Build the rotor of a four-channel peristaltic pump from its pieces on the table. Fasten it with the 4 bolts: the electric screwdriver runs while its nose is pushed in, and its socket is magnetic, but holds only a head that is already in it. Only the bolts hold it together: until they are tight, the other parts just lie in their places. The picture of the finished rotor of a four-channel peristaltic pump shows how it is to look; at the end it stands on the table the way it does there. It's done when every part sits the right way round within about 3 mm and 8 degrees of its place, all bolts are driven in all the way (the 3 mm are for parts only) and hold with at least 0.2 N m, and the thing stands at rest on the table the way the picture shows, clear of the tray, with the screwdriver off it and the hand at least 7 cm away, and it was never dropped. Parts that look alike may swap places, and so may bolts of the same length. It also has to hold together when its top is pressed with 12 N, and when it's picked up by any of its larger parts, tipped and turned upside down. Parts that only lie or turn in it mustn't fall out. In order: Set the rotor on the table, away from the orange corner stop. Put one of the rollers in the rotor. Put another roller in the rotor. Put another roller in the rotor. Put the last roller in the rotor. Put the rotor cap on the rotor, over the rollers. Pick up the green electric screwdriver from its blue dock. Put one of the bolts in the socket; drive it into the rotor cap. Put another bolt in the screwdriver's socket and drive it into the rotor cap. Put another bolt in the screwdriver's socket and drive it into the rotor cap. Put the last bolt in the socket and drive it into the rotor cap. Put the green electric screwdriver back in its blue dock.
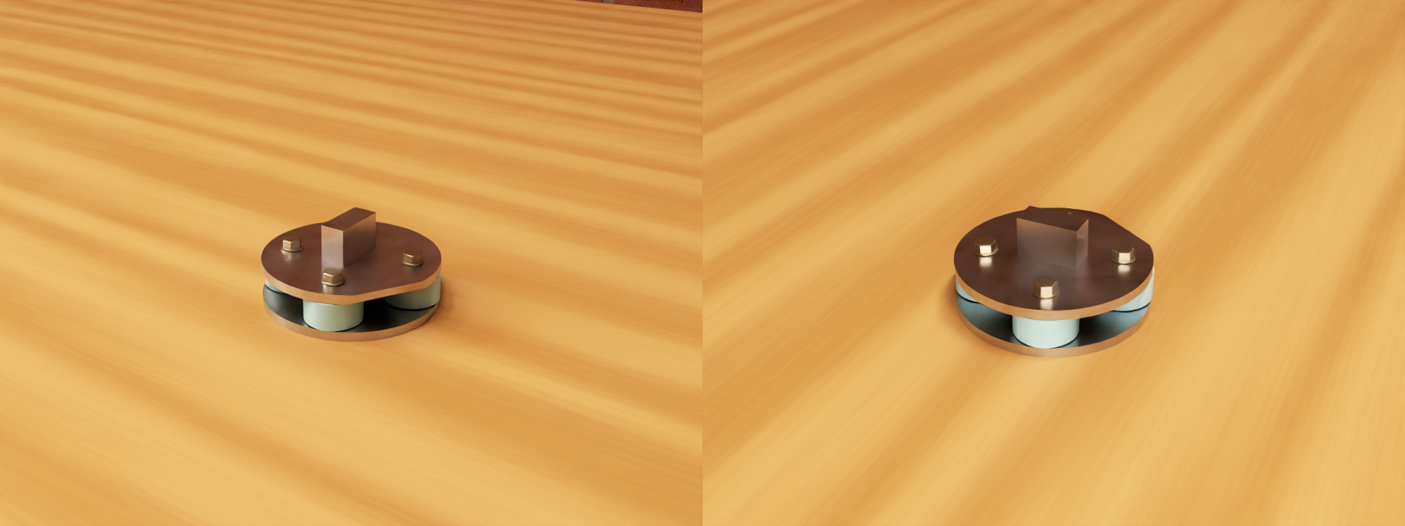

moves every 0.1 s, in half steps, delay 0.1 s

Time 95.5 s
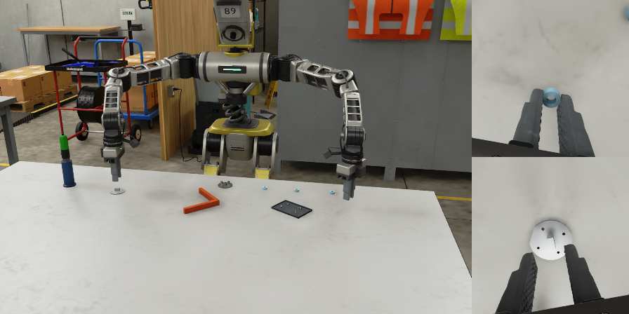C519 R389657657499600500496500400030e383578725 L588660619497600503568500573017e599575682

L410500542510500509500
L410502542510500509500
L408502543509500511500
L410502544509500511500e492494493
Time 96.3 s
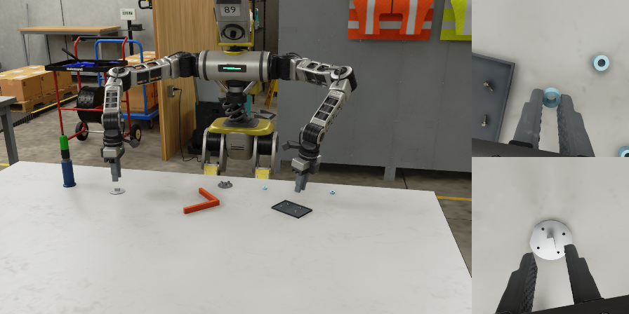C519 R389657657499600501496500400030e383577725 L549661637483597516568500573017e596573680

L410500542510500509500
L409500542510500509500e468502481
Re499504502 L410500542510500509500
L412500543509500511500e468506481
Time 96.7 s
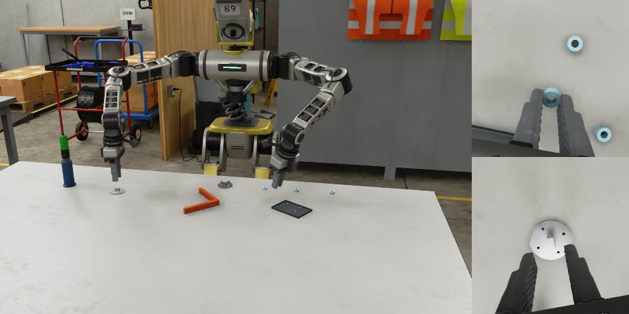C519 R389657657499600500496500400030e384577725 L529661647476594522568500573017e590574676

Re497506503 L412502545509500511500
L412498543508500509500
L410500544510500509500
L410502542509500511500
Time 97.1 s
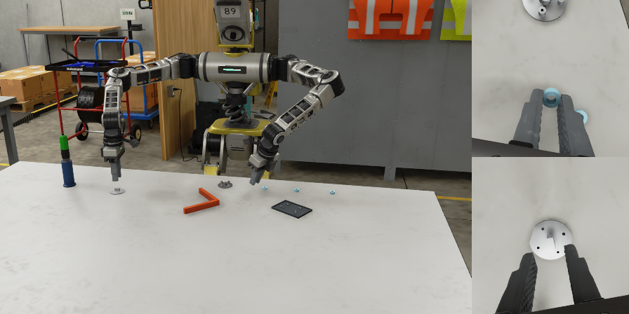C519 R389657657499600500496500400030e383578725 L513661655470591528568500573017e584575673

L419500536508500509500
L430498534506500508500
L450500524504500506500
L468500515503500503500
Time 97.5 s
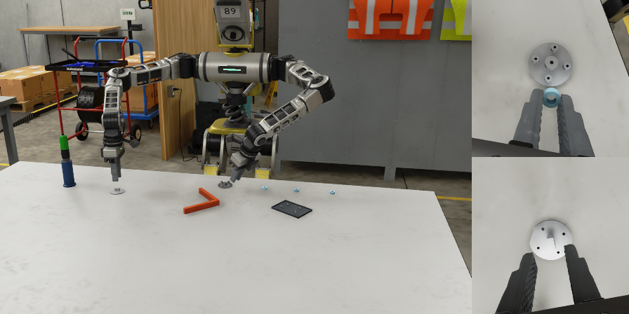C519 R389657657499600500496500400030e383578725 L495661663464587533568500573017e574579669

L485498506501500503500
L495500503
hold
hold
hold
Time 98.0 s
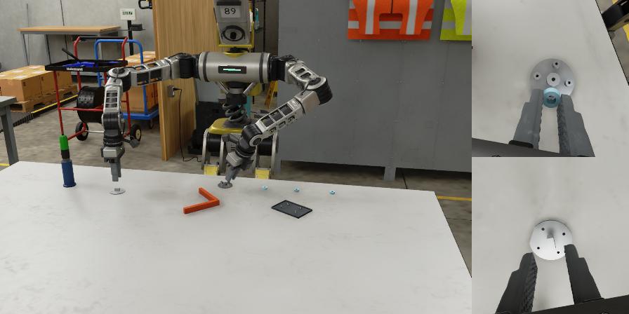C519 R389657657499600500496500400030e383578725 L493661664463587533568501573017e572580669

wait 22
L500502500
L502508501
L502514501
L503520499
L503520499
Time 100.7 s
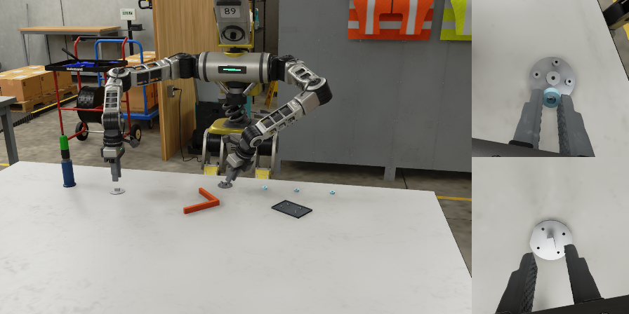C519 R389657657499600500496500400030e383578725 L493663664463587534568501573017e572582669

L500514500
L499508502
L497504503
L497502503
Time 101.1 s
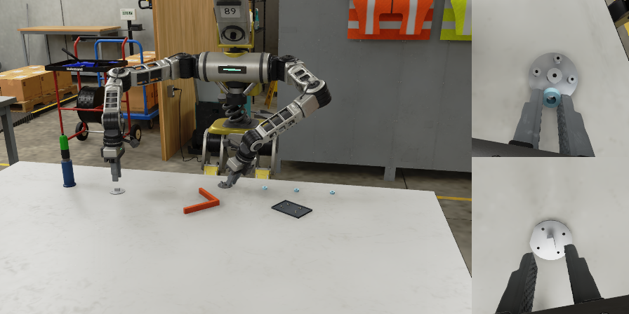C519 R389657657499600500496500400030e383578725 L493666664463587533568501573017e572583669

L497502503499500497500
L497502501494500492500
L497500501486500485500
L497500501482500479500
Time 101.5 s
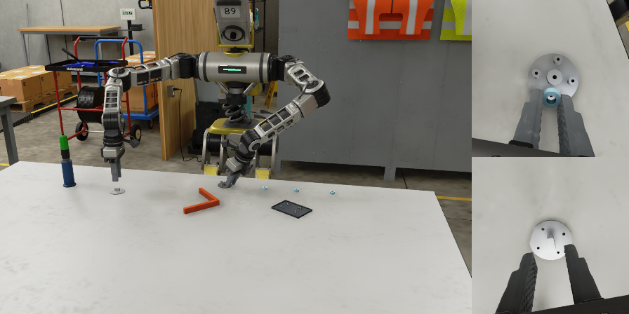C519 R389657657499600500496500400030e383578725 L493666665466588532568500573017e570582669

L497500501478500476500
L500500500476500475500
L500502500476500475500
L499502502478500476500
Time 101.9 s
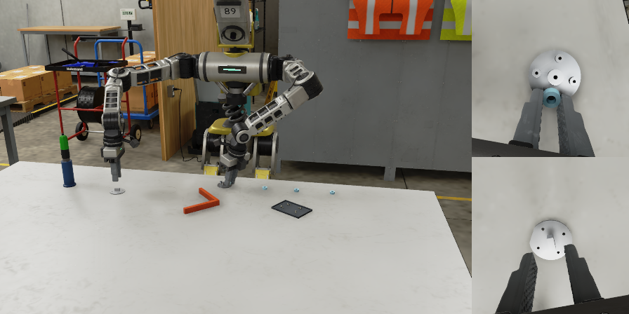C519 R389657657499600500496500400030e383578725 L492666665483597515568500573017e559572666

L499502502480500479500
L500502500483500482500
L500504500489500488500e477502501
L500506500494500494500
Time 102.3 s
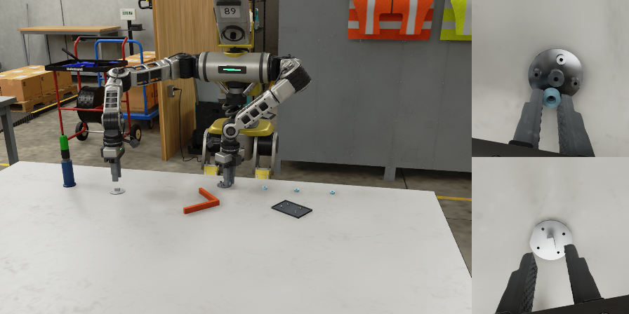C519 R389657657499600500496500400030e383578725 L492667665498600501568500573017e550568666

L500506500
L500504500
hold
hold
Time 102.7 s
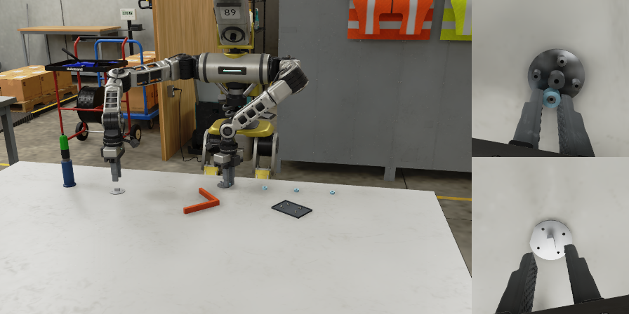C519 R389657657499600500496500400030e383578725 L492668665500600499568501573017e550569666

hold
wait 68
L500500500500500500514
L500500500500500500508
hold
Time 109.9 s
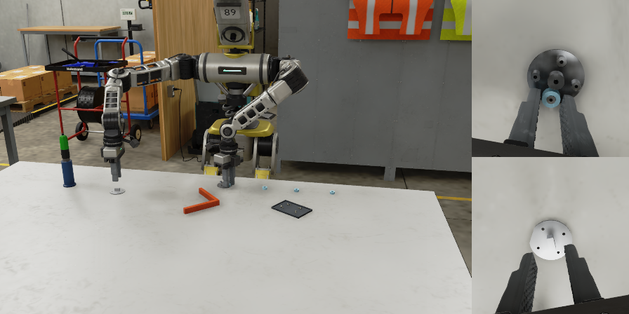C519 R389657657499600500496500400030e383579725 L492668665500600499568501573031e550569666

hold
hold
L500500500500500500504
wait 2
L500496500
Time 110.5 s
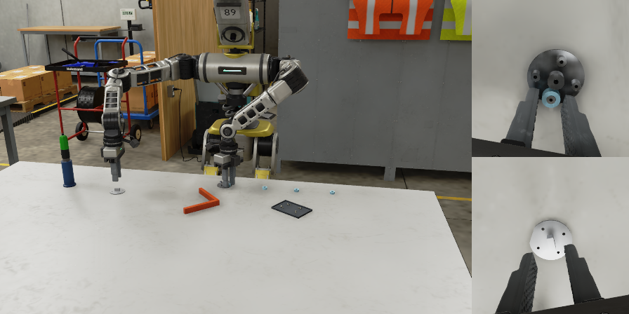C519 R389657657499600500496500400030e383579725 L492668665500600499568501573025e550569666

L500488500
L502478501
L504466499
L518462495500500500504
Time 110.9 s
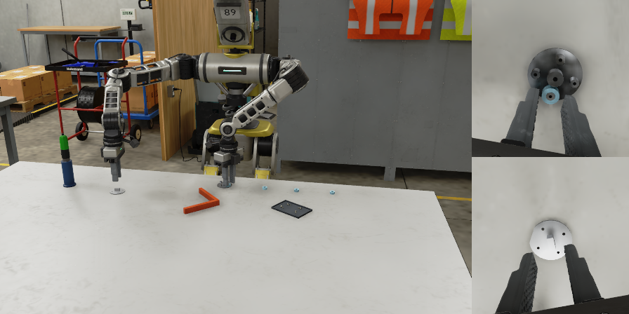C519 R389657657499600500496500400030e383579725 L492664665500600499568501573025e551566666

L539466492
L561478488
L579490484e584498508
L592498482e597512513
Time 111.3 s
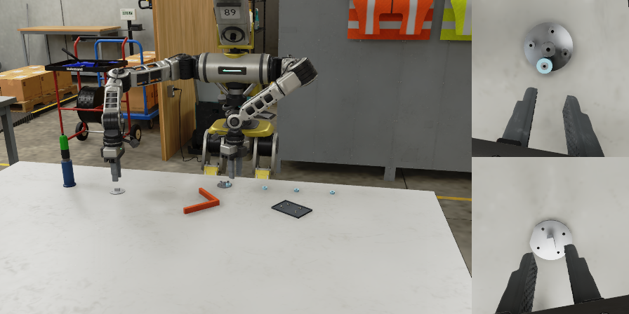C519 R389657657500600500496500400030e383579725 L500658664500600499568501573029e559562667

L597502481e603518521
L599504482e598518530
L599506482
L597500479500500500504e585510543
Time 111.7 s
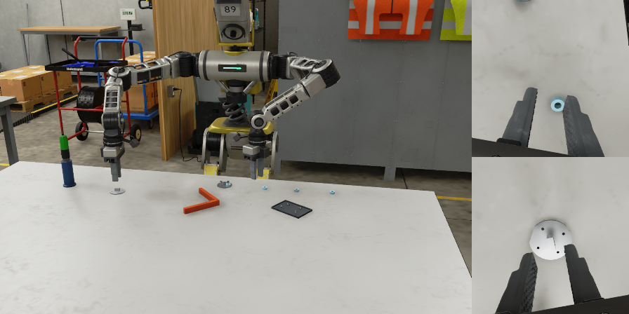C519 R389657657499600501496501400030e383578725 L523659659500600499568501573029e586566674

L597500479e585518549
L599502482
L597500481
L597502481
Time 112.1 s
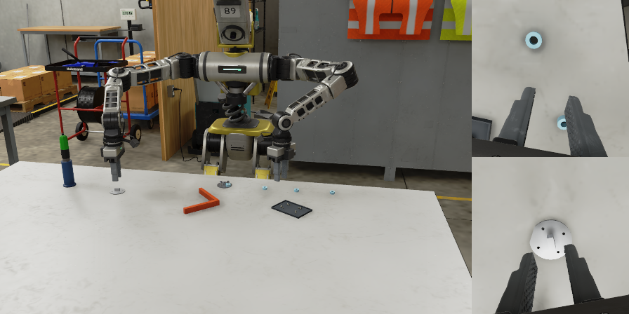C519 R389657657499600500496500400030e383578725 L542658655499600499568501573033e599568682

L599500480
L599502480e548514554
L597504479
L592504482501500498504
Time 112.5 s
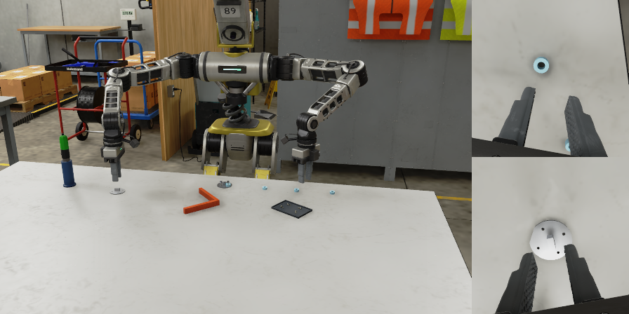C519 R389657657499600500496500400030e383578725 L564659651499600499568501573033e611570693

L581500482
L564502490
L545502492
L525500495500500500504
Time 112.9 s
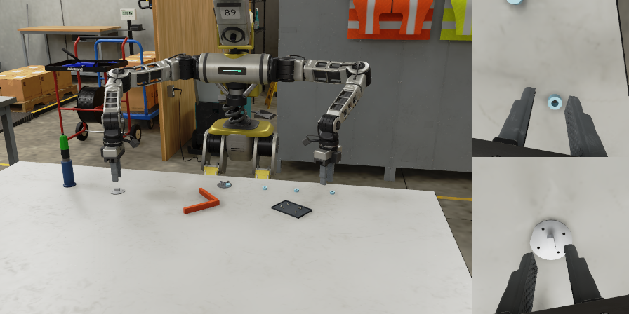C519 R389657657499600500496500400030e383579725 L582659648500600500568500573033e617572702

L509500499500500500497
hold
L500500500
hold
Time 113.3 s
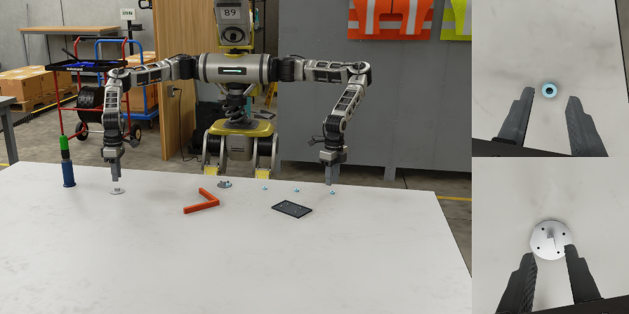C519 R389657657499600500496500400030e383579725 L585659647500600500569500573034e618572702

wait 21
L500500500500500500503
L500506500
L501514498500500500493
L501524498
L500532500500500500493e494514492
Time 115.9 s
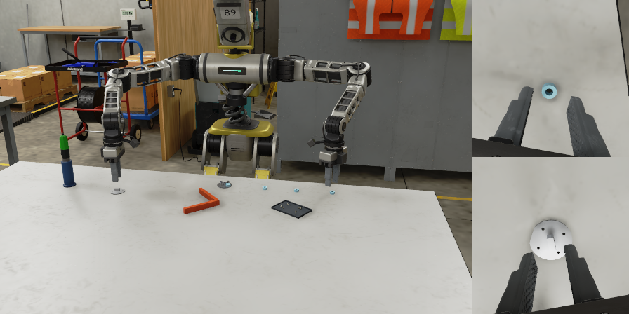C519 R389657657499600500496500400030e383579725 L585661647500600500569500573030e617572701

L500532500
L498528499
L500518500
L502510501
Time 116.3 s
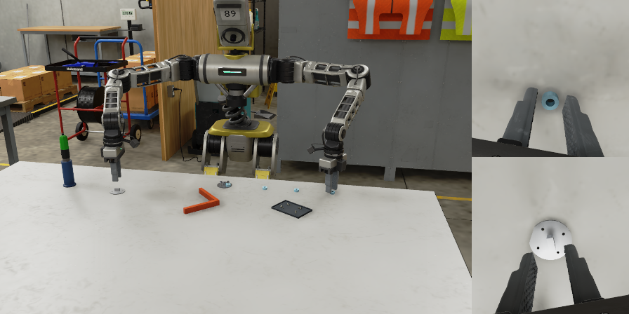C519 R389657657499600500496500400030e383579726 L584668647500600500569500573028e616575699

L500504500
hold
hold
hold
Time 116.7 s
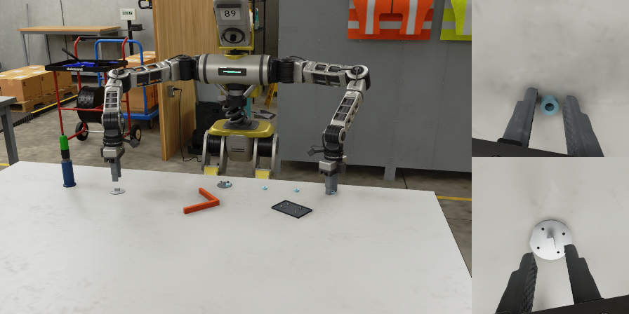C519 R389657657499600500496500400030e383579726 L585669647500600500569500573028e616575699

hold
hold
hold
hold
hold
hold
hold
hold
hold
hold
hold
L500500500500500500472
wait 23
L500494500
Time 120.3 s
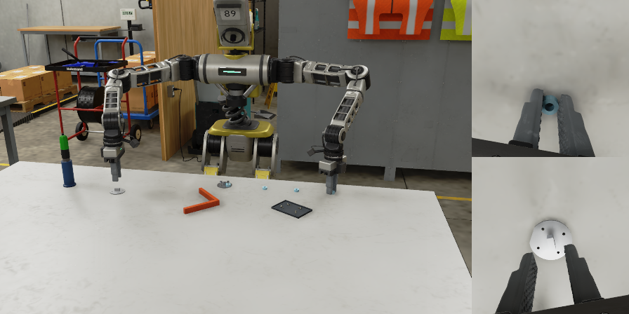C519 R389657657499600500496500400030e383579725 L585669647500600500569500573017e616575699

L500484500
L497474501
L491468501499498497500
L475468506497498497500
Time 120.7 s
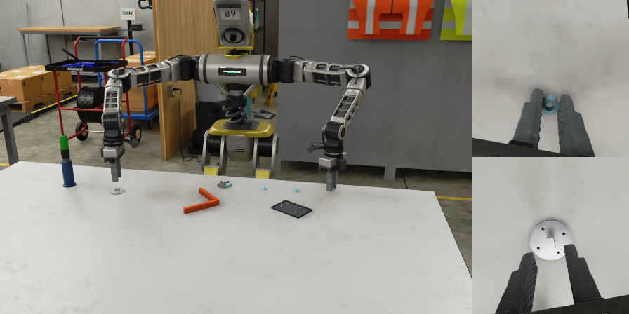C519 R389657657499600500496500400030e383579725 L584664647501600499568500573017e617574701

L456472511496500494500
L438484516494500494500
L422496521494500492500
L415502523492500491500
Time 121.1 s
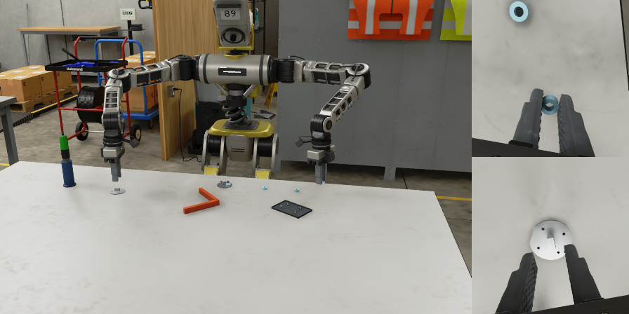C519 R389657657499600500496500400030e383579725 L573660650505600495568500573017e616573700

L412502524490500491500
L412502524490500491500
L410502523492500491500
L410502523492500493500
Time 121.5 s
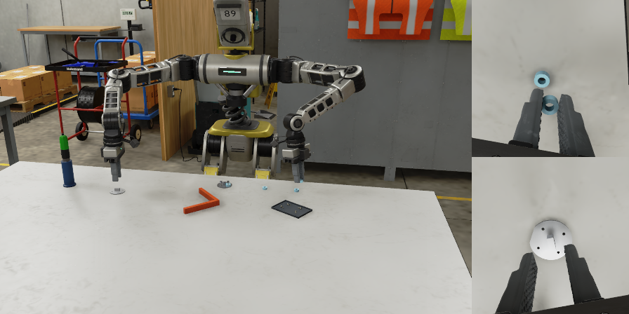C519 R389657657499600500496500400030e383579725 L552660656513598488568500573017e604574686

L412502524492500491500
L413500522490500491500
L413498522490500491500e407506449
L412500524492500491500
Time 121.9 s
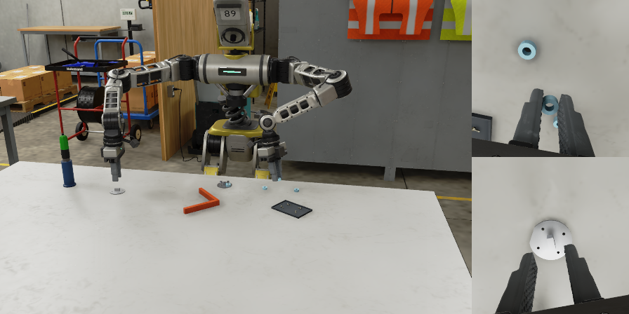C519 R389657657499600501496501400030e383578725 L532660661520596482568500573017e586576674

L410502523492500493500
L412504524490500491500
L412498524490500491500
L412498526490500491500
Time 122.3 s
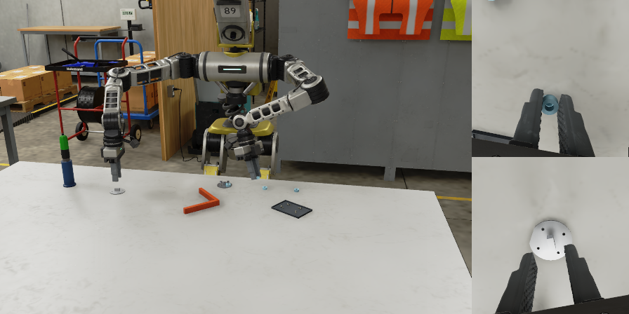C519 R389657657499600501496500400030e383578725 L513661666526593475568500574017e563580667

L412500524490502491500
L412500524492500491500e389512506
L415500523492500491500
L424500519492500493500
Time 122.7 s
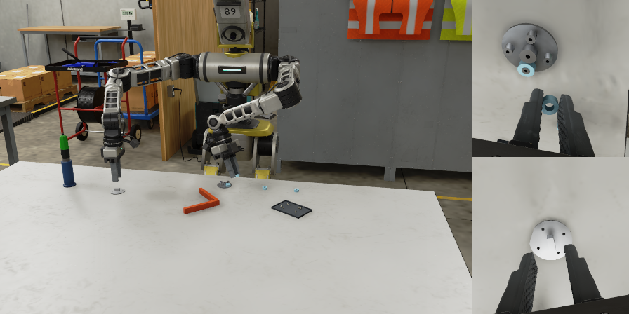C519 R389657658499600501496501400030e383579725 L494661671533589469568500573017e539583668

L436500517494500494500
L454500512495502496500
L470500507497502497500
L487500502
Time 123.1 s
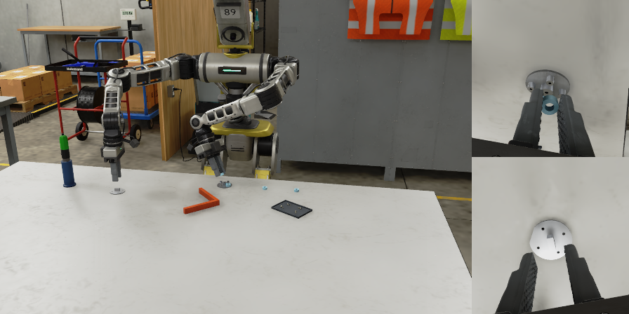C519 R389657657499600500496500400030e383578725 L483660674536587466568501573017e527585672

L496500501
hold
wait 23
L500502500
L500508500
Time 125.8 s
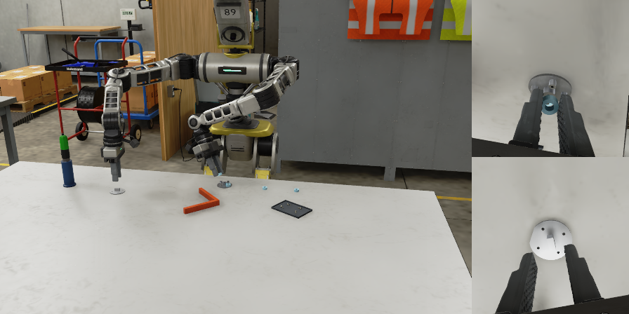C519 R389657657499600500496500400030e383578725 L482661674536587466568500573017e526585673

L500514500
L502520501500502500500
L502520501
L500516500500502500500
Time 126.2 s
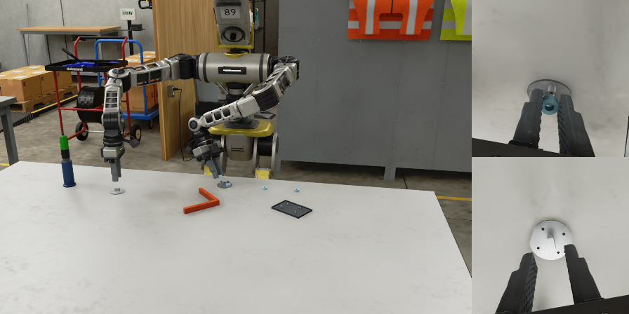C519 R389657657499600500496500400030e383578725 L483663674536587465569500573017e526586673

L500510500
L503506499
L503504497
L504502495501500503500
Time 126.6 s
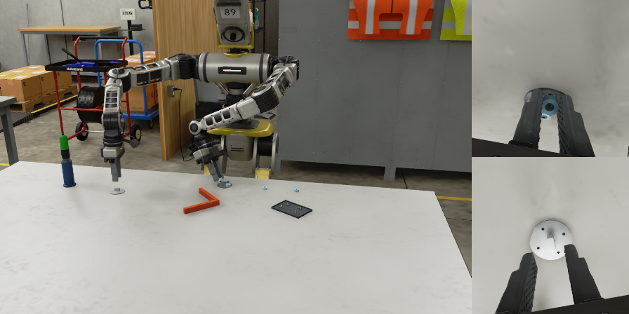C519 R389657657499600500496500400030e383578725 L483666674536587465569500572017e526588674

L503500497504500506500
L503500497513500513500
L503502499519500519500
L501502498524500525500
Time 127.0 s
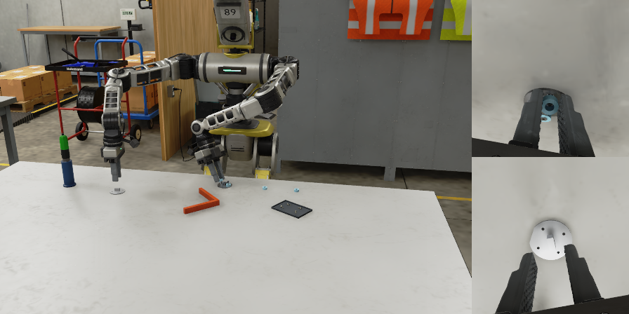C519 R389657657500600500496500400030e383578725 L484666673530591471569500572017e533587671

L500502500524500525500
L502500501524500525500
L500500500522500524500
L501500498522500522500
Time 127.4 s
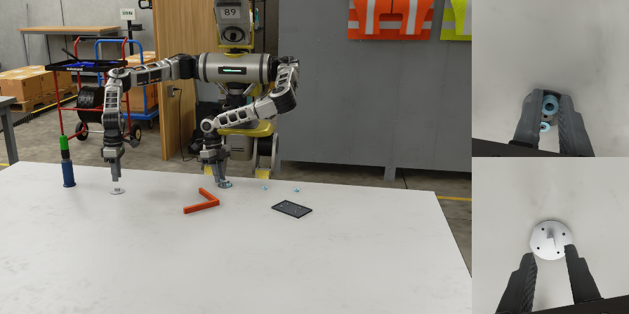C519 R389657657500600500496500400030e383578725 L484666673514598485569501572017e542588669

L500502500519500519500
L500506500513500513500
L502508501506500506500
L500506500
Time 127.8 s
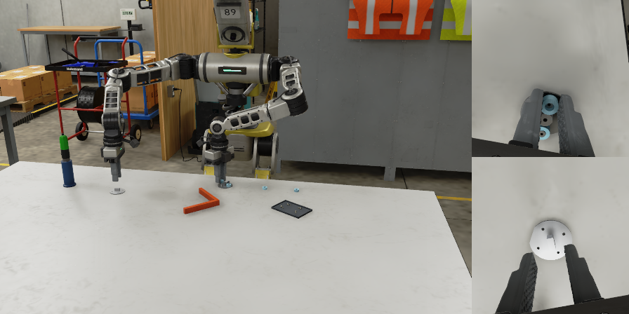C519 R389657657499600500496500400030e383578725 L484667673501600499569500572017e552589668

L499504502
hold
L500502500
hold
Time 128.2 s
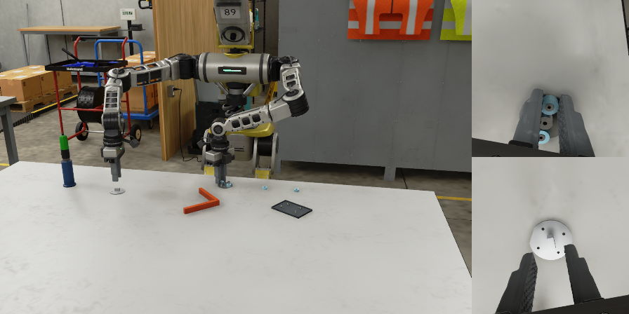C519 R389657657499600500496500400030e383578725 L484668673500600500569500572017e552590669

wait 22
L500500500500500500515
L500500500500500500508
hold
L500494500
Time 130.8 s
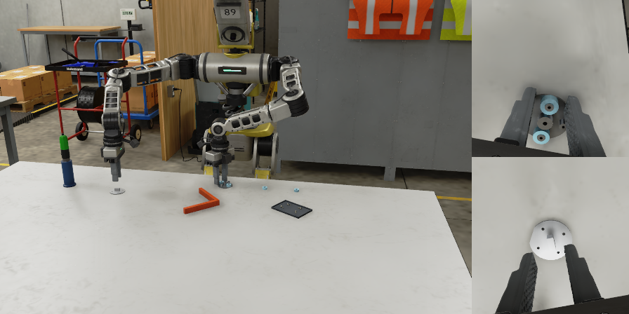C519 R389657657499600500496500400030e383578725 L484668673500600500569500572025e552590669

L500486500
L503474499500498500500
L508464496500494500503
L524462491500484500500
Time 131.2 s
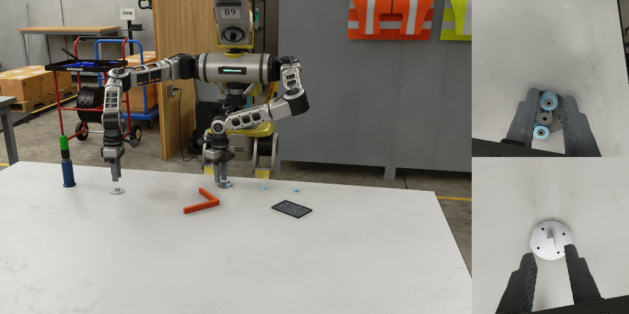C519 R389657657499600500496500400030e383578725 L484664673500600500568500573025e554587668

L544468487500472500504
L566480479500458500500
L581494476500446500500
L591502473500440500500
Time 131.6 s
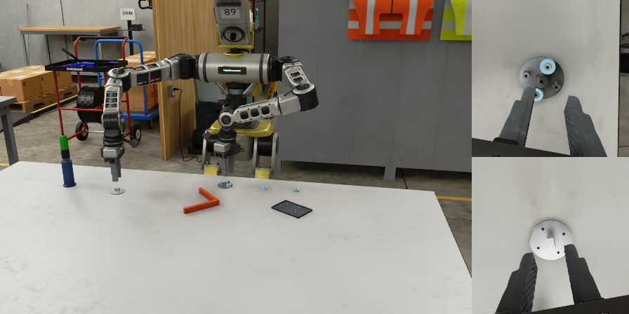C519 R389657657500600500496500400030e383578725 L493658670500600499553501585032e563585668

L593504472500438500500
L596502470500438500500
L596502470501438498505
L594502470501436498500
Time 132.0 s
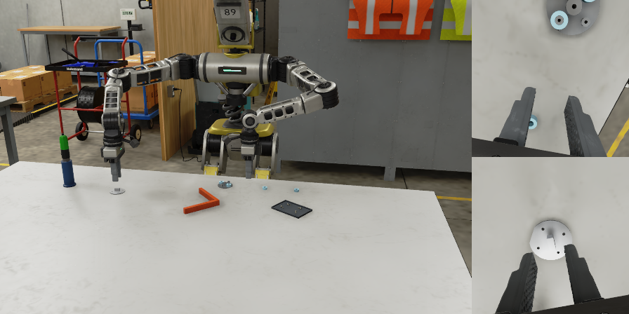C519 R389657657500600500496500400030e383578725 L516659663499600499503501600032e587584675

L593502472500436500500
L595502472500438500497
L595502472500440500500
L587500472500444500500
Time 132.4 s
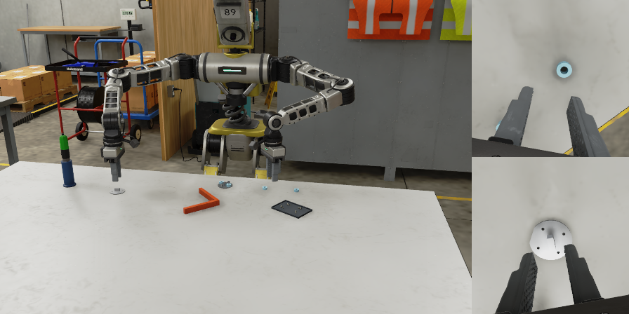C519 R389657657500600500496500400030e383578725 L537659657500600499456501590034e602582685

L575500476500450500500
L556502483501462498500e526488523
L537500489501474498500
L519500494500488500500
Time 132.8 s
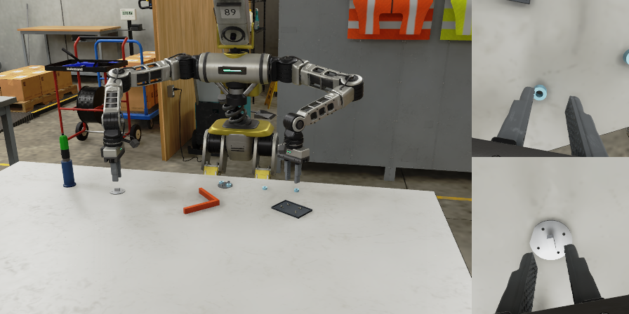C519 R389657657499600500496500400030e383579725 L551659652500600499429500571034e608580691

L507500498500496500500
hold
hold
hold
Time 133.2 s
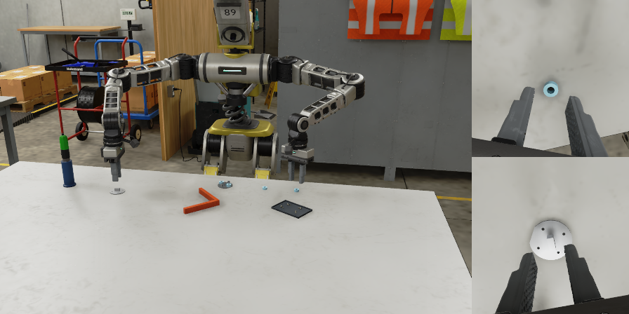C519 R389657657499600500496500400030e383579725 L553659652500600500426500568034e609580691

hold
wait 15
L500500500500500500503
L500506500
L500514500500500500493
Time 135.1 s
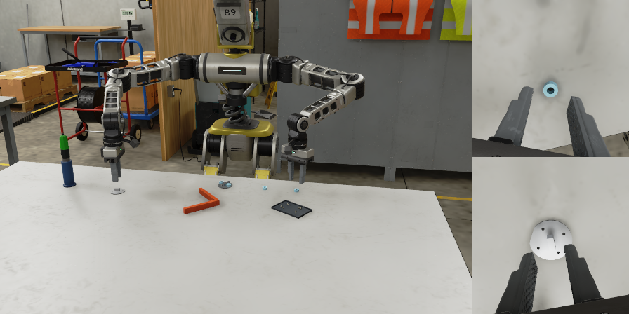C519 R389657657499600500496500400030e383579725 L553659652500600499427500568037e609580691

L500524500
L499532502500500500496
L501534503
L502530501
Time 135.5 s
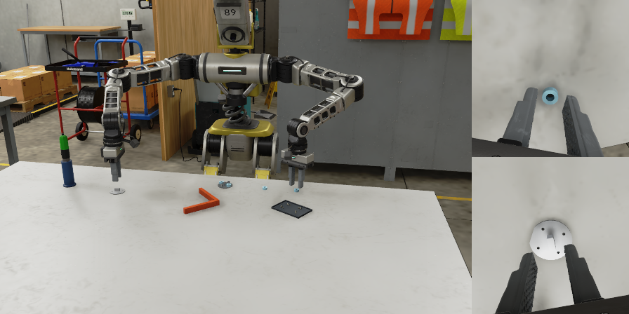C519 R389657657499600500496500400030e383579725 L553666652500600500427500568028e607583690

L499520502
L499510502
L500504500
hold
